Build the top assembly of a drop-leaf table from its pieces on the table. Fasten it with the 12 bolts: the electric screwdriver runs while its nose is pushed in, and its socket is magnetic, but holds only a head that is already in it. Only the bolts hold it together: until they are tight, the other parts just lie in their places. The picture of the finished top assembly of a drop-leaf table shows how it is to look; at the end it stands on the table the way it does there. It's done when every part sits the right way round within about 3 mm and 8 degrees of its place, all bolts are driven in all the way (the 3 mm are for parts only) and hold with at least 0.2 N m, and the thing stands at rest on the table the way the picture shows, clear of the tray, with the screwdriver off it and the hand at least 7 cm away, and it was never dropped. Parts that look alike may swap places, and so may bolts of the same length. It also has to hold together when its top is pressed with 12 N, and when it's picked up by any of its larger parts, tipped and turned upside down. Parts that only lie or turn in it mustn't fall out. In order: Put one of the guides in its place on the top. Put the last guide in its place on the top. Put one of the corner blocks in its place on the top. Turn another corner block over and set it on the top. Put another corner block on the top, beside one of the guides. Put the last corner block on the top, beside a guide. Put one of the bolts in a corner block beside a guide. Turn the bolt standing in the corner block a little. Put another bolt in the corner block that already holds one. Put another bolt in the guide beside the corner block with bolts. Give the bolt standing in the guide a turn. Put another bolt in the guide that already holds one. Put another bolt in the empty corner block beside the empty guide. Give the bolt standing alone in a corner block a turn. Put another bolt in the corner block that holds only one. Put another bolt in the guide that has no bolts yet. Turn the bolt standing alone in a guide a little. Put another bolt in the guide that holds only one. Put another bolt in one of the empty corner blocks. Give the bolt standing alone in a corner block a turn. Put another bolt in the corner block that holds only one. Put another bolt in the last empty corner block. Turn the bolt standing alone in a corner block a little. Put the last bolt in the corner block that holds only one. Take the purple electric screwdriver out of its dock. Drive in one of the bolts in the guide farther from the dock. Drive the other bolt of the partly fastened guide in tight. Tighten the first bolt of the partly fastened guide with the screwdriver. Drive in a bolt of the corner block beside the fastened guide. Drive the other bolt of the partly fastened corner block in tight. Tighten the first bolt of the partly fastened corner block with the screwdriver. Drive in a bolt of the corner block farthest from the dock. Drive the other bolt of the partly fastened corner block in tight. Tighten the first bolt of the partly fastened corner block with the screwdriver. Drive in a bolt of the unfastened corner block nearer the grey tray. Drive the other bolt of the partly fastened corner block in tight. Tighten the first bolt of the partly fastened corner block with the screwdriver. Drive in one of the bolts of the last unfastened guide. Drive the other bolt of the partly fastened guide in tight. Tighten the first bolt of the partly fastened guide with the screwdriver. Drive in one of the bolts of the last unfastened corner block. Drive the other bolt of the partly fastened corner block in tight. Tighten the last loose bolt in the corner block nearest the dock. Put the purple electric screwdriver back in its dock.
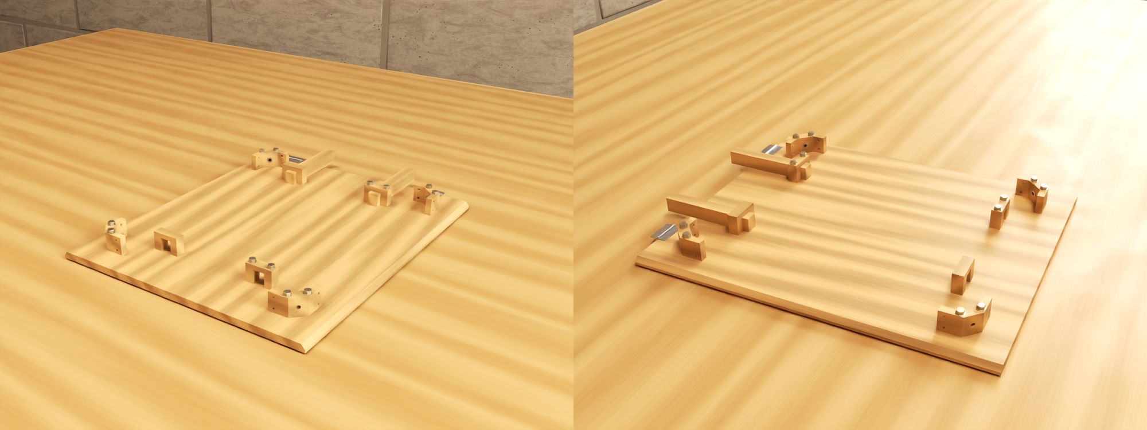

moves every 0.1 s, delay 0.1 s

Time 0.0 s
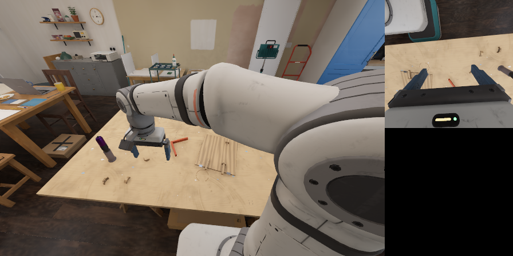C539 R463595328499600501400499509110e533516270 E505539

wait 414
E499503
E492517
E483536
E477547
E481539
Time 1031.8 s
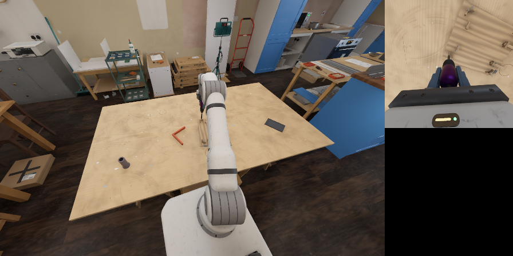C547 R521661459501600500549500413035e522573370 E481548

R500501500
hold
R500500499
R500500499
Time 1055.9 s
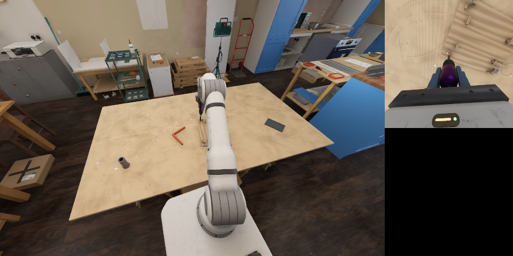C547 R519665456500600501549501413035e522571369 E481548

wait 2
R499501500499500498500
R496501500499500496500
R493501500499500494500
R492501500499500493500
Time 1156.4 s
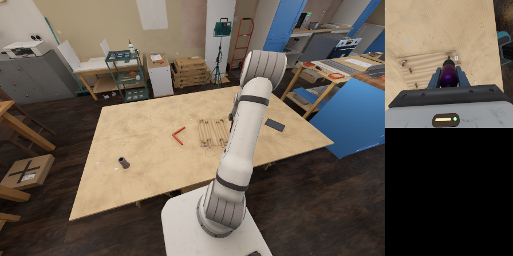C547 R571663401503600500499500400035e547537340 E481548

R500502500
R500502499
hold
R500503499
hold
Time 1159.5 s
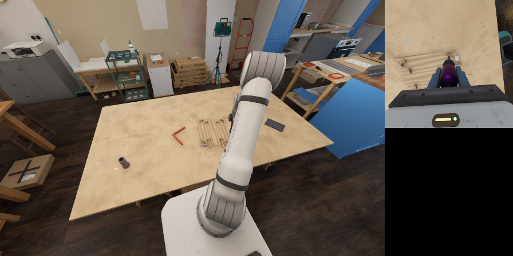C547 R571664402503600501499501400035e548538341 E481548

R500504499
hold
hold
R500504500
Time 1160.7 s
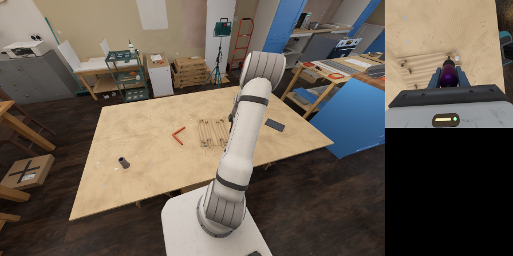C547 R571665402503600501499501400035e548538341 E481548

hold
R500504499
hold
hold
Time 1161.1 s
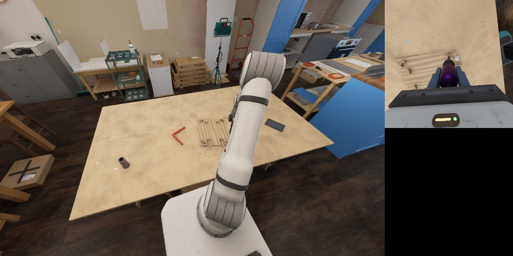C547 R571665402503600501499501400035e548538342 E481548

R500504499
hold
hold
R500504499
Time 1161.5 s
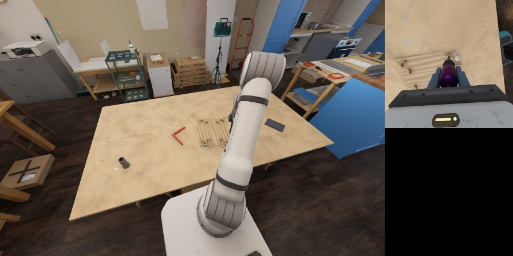C547 R571665402503600501499501400035e548538342 E481548

hold
hold
R501504499
hold
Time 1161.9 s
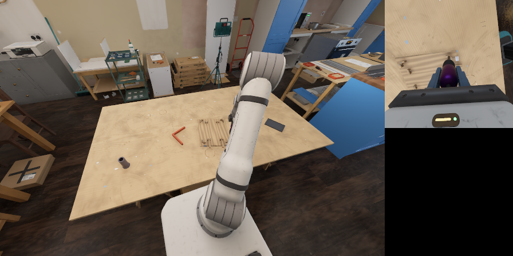C547 R571665402503600501499501400035e548538342 E481548

hold
R500504499
hold
hold
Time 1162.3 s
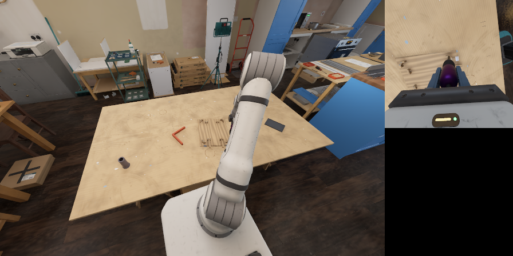C547 R571665402503600501499501400035e548538342 E481548

hold
hold
R500504499
hold
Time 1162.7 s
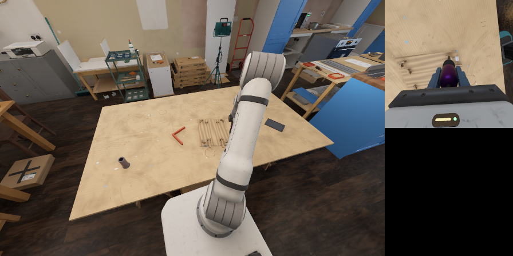C547 R571665402503600501499501400035e548538342 E481548

hold
R500504499
hold
hold
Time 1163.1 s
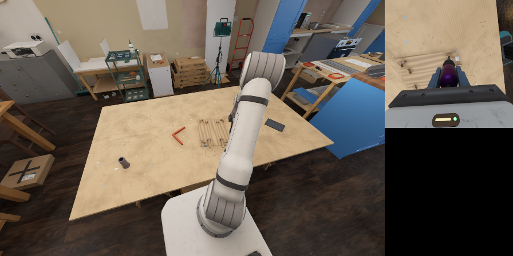C547 R571665402503600501499501400035e548538342 E481548

hold
R500504499
hold
hold
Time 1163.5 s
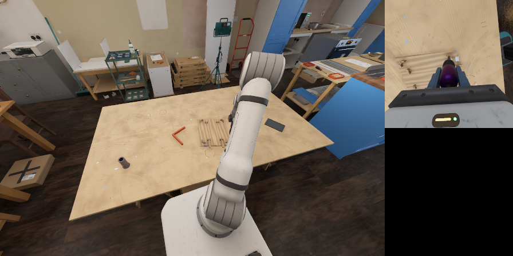C547 R571666402503600501500501400035e548539342 E481548

R500504499
hold
R500505499
hold
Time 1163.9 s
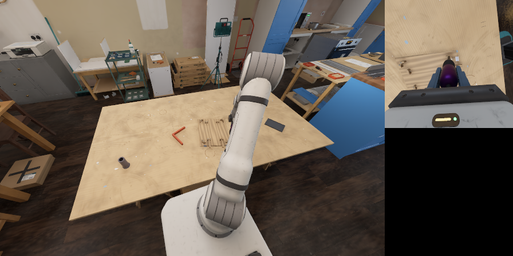C547 R571666402503600501499501400035e548539342 E481548

hold
hold
hold
hold
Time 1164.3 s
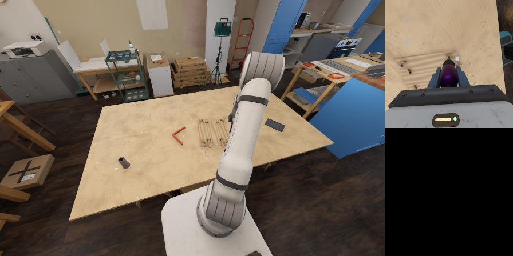C547 R571666402503600501499501400035e548539342 E481548

hold
hold
hold
hold
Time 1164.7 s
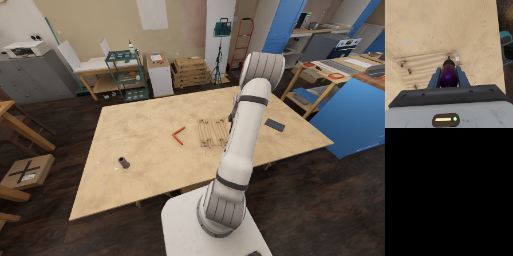C547 R571666402503600501499501400035e548539342 E481548

R500503499
R500501499
R500499499
R500499499
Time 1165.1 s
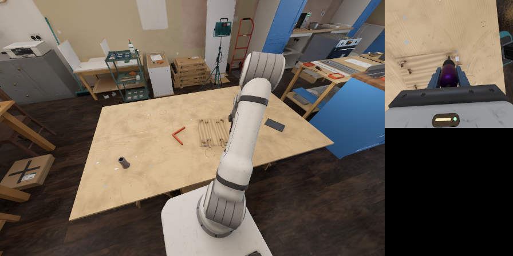C547 R571665402503600500499501400035e548538342 E481548

R500500499
hold
hold
hold
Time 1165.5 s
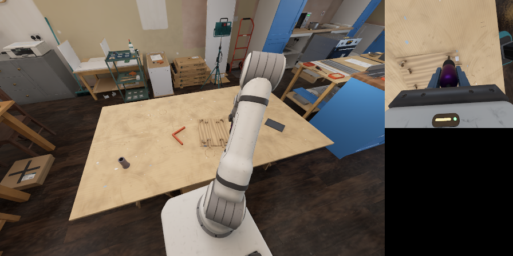C547 R571665402503600501499501400035e547538341 E481548

hold
R499501500
R498500501498500498500
R496500502497500496500
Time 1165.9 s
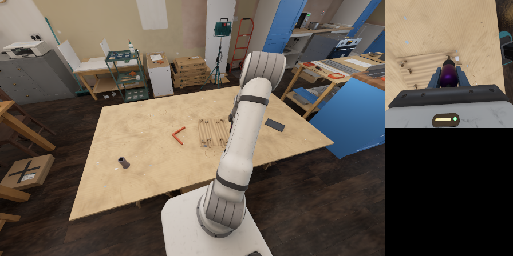C547 R571665402503600501499501400035e547538341 E481548

R494501504496500495500
R492501505495500494500
R491501506494500493500
R491502506494500493500
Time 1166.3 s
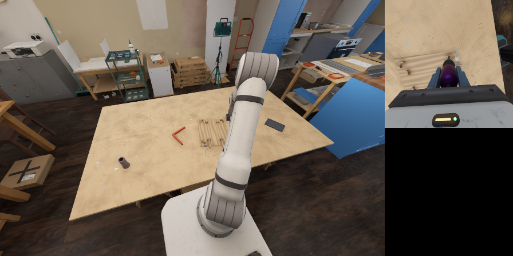C547 R569665403509599496499496400035e544539344 E481548

R491502506495500494500
R490503506495500493500
R490503506494500493500
R490503506494500493500
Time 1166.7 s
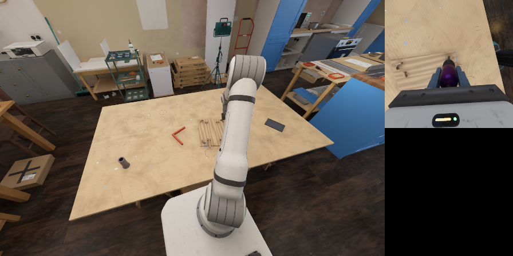C547 R565665406522597488498488401035e539543349 E481548

R491503506495500494500
R492503505496500495500
R494501504497500497500
R495499503498500498500
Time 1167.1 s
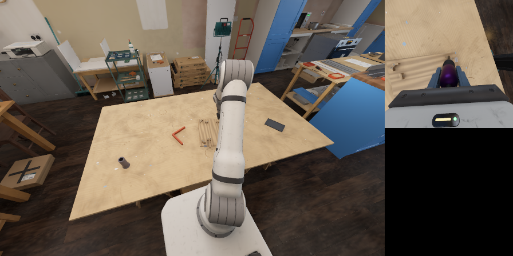C547 R562667408533592480496480402035e534547354 E481548

R497497501
R498495500
R500492500
R500490500
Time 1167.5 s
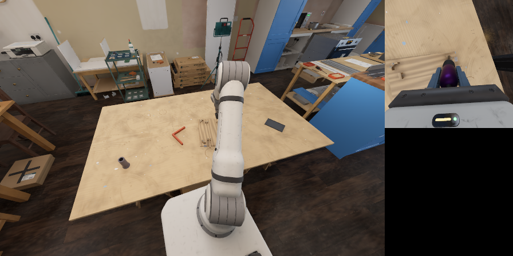C547 R561666409534591478496478402035e533548354 E481548

R501488498501500501500
R502488495502500504500
R505490491505500508500
R507493488508500511500
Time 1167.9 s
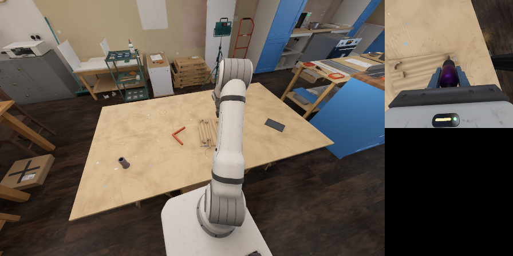C547 R561663408533592479496479402035e534545351 E481548

R508493485509500513500
R508493484509501514500
R508493486509501513500
R507495488508500511500
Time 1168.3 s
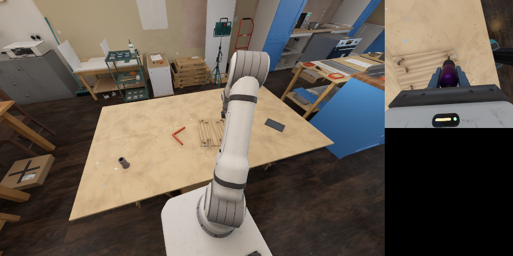C547 R564660403515598491499491400035e540537343 E481548

R505499492506500508500
R503502495503500505500
hold
hold
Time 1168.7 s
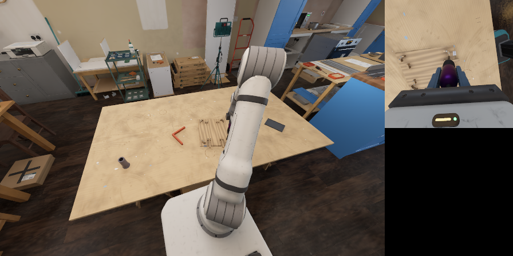C547 R566659399504600500499500400035e544534338 E481548

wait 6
R500499499
hold
hold
hold
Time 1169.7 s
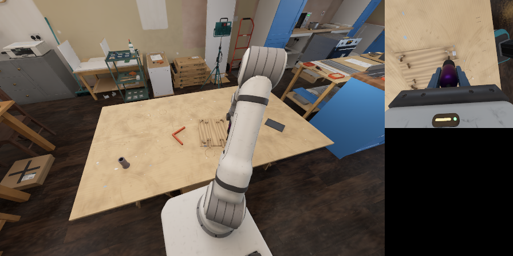C547 R566660399503600500499500400035e544534337 E481548

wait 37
R502500500
R506503499
R508505499
R507505500
R504503500
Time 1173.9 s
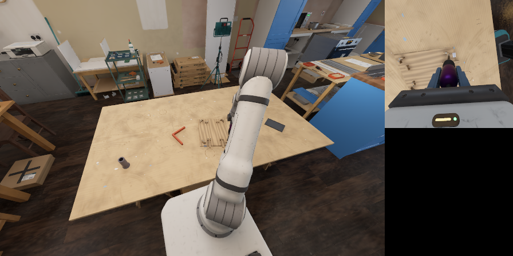C547 R568661399503600500499500400035e545535338 E481548

R502501500
R501500499
R500501500
R500501500
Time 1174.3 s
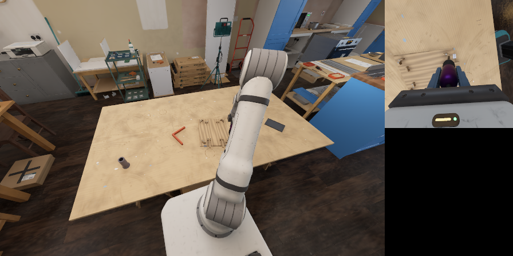C547 R569663399503600500499500400035e546536339 E481548

R500501500
R500501500
R500501499
R500501499
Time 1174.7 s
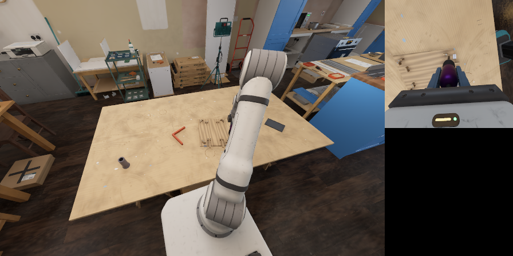C547 R569664399503600500499500400035e546536339 E481548

R500502499
R500502500
R500503500
R500503500
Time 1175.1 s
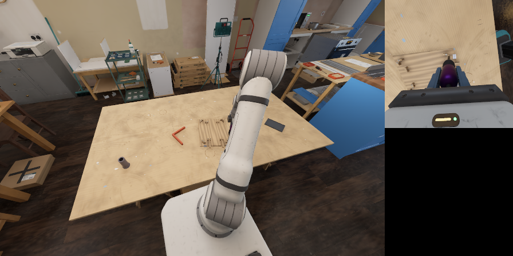C547 R569664399503600500499500400035e546536340 E481548

R500503500
hold
R500502500
hold
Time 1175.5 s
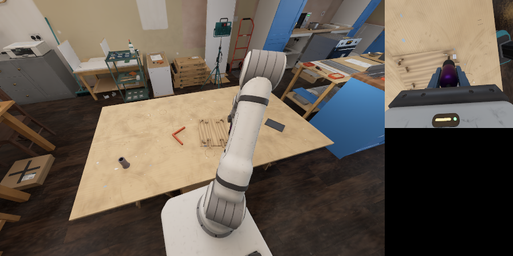C547 R569664399503600500499500400035e546537340 E481548

hold
R500502500
hold
hold
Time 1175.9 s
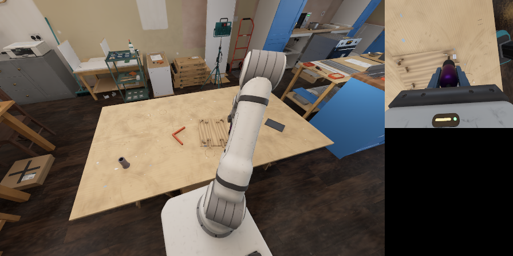C547 R569665399503600500499500400035e547537340 E481548

hold
hold
hold
hold
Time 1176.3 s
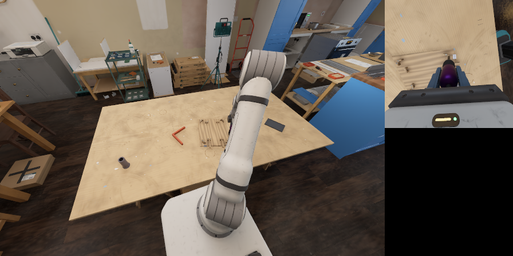C547 R569665399503600500499500400035e547537340 E481548

hold
R500503499
R500504499
R500505500
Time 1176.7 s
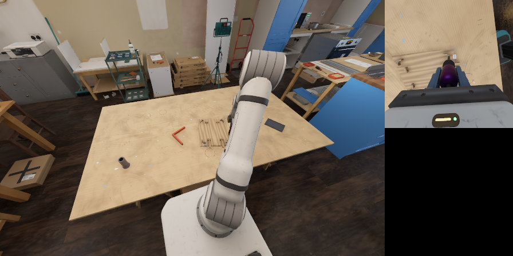C547 R569665399503600500499500400035e547537340 E481548

R500505500
hold
hold
hold
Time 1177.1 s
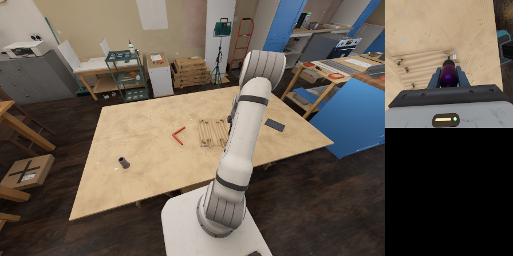C547 R569665399503600500499500400035e547537341 E481548

hold
R500504500
hold
hold
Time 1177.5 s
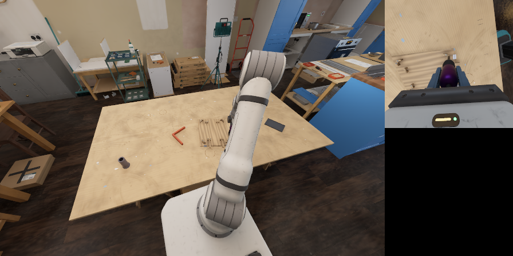C547 R569665399503600500499500400035e547537341 E481548

hold
hold
hold
hold
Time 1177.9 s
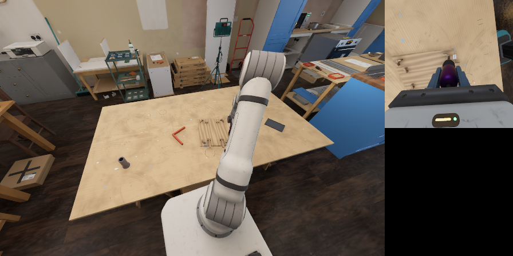C547 R569666399503600500499500400035e547537341 E481548

R500504500
hold
hold
hold
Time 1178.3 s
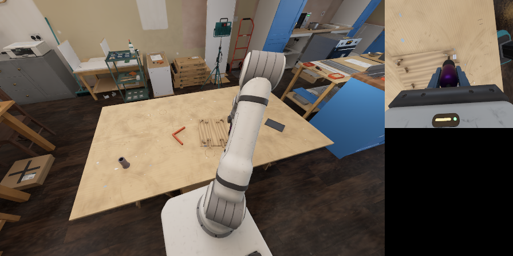C547 R569666399503600500499500400035e547537341 E481548

hold
hold
hold
hold
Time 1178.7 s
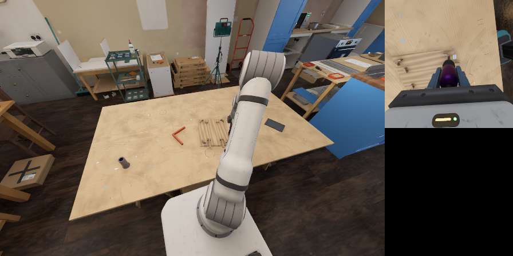C547 R569666399503600500499500400035e547537341 E481548

R500504500
hold
hold
hold
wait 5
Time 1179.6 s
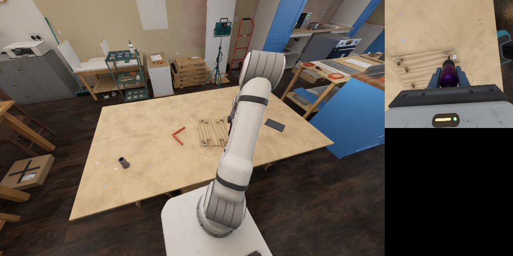C547 R569666399503600500499500400035e547538341 E481548

R500505500
R500504500
R500502500
R500500500
R500498500
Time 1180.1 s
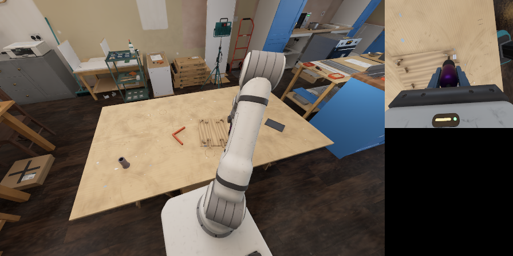C547 R569666399503600500499500400035e547537341 E481548

R500499500
hold
hold
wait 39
R499500501499500499500
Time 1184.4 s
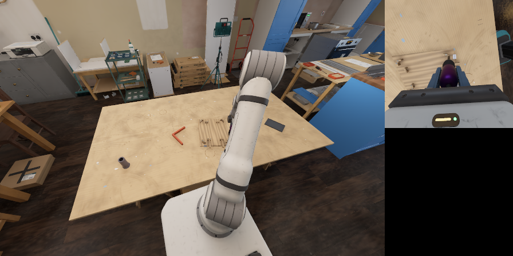C547 R569665399503600500499500400035e547537340 E481548

R497500502498500497500
R494501503497500495500
R493501504496500493500
R491502505495500493500
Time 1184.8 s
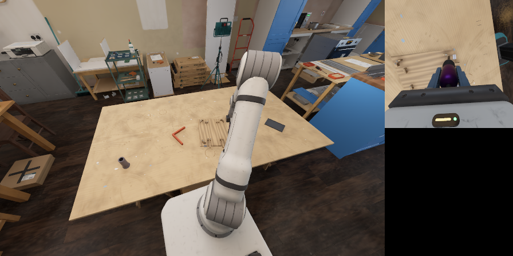C547 R568665400507600497499497400035e545537341 E481548

R491502506494500493500
R490502506495500493500
R490503505495500493500
R490503505495500493500
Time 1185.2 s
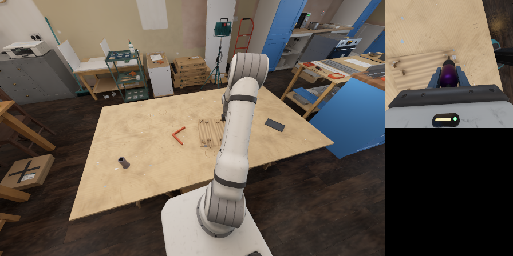C547 R564665402520597489498489401035e540540346 E481548

R490503506495500493500
R490503506495500494500
R491503505495500494500
R493502504496500496500
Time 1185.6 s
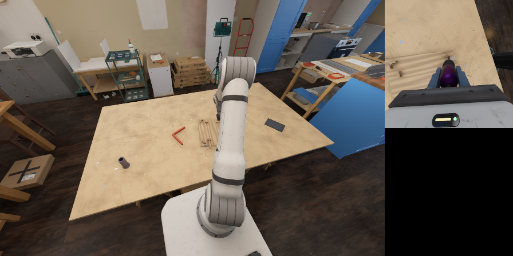C547 R560666405531593482496482402035e534544351 E481548

R495500503497500497500
R496498501
R497496501
R499492500500501500500
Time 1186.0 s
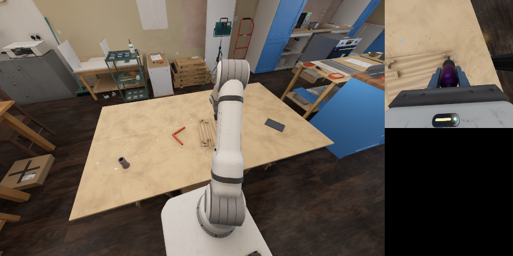C547 R558667406535591479496479402035e532547353 E481548

R500490500
R496488499500500501500
R490488499502499502500
R480489498504500506500
